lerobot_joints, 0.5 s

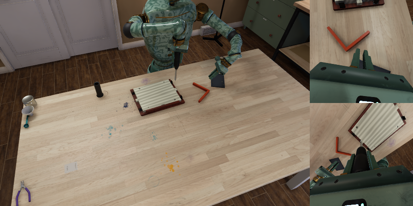R joints 125 27 -91 82 -116 126 43, 555 -134 290, 0 0 -100, -50 -86 0, 33. L joints 76 38 -60 86 128 -98 140, 558 132 87, -11 -58 -81, -94 32 -9, 11. Torso joints 212. Base. Camera 1466 -570 1030, -64 20 -74, 32 95 -1
{"right_j1.pos": 125.4, "right_j2.pos": 26.6, "right_j3.pos": -90.9, "right_j4.pos": 82.2, "right_j5.pos": -116.4, "right_j6.pos": 126.1, "right_j7.pos": 43.1, "right_grip.pos": 30, "left_j1.pos": 75.9, "left_j2.pos": 38.1, "left_j3.pos": -59.7, "left_j4.pos": 85.7, "left_j5.pos": 128.4, "left_j6.pos": -98.0, "left_j7.pos": 139.6, "left_grip.pos": 10, "t1.pos": 212.0, "forward.pos": 0.0, "left.pos": 0.0, "turn_left.pos": 0.0}

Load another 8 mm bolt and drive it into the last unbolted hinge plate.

{"right_j1.pos": 122.7, "right_j2.pos": 38.9, "right_j3.pos": -93.6, "right_j4.pos": 82.0, "right_j5.pos": -119.9, "right_j6.pos": 124.7, "right_j7.pos": 30.6, "right_grip.pos": 0, "left_j1.pos": 84.1, "left_j2.pos": 37.4, "left_j3.pos": -71.1, "left_j4.pos": 85.0, "left_j5.pos": 114.2, "left_j6.pos": -114.3, "left_j7.pos": 147.6, "left_grip.pos": 10, "t1.pos": 215.7, "forward.pos": -0.1, "left.pos": 0.0, "turn_left.pos": 0.0}
